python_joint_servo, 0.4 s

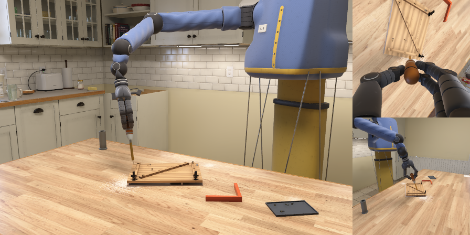R joints 88 30 -110 75 -50 16 71, 926 -117 226, 5 39 -92, 36 85 38, 18, tips 0 -24 175, 15 18 177, -15 13 176. Torso joints 902. Base. Camera 1505 1152 523, -54 -82 -19, -83 55 0
arm.servo_j([1.531, 0.526, -1.920, 1.313, -0.870, 0.284, 1.238])
arm.gripper.move(0.018)
arm.move_thumb(0.000, -0.024, 0.175)
arm.move_index(0.015, 0.018, 0.177)
arm.move_middle(-0.015, 0.013, 0.176)
torso.move(0.902)
base.move(0.000, 0.000, 0.000)

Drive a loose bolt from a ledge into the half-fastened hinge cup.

arm.servo_j([1.567, 0.263, -1.960, 1.086, -1.080, 0.287, 0.805])
arm.gripper.move(0.003)
arm.move_thumb(0.000, -0.004, 0.166)
arm.move_index(0.015, -0.004, 0.167)
arm.move_middle(-0.015, 0.004, 0.172)
torso.move(0.910)
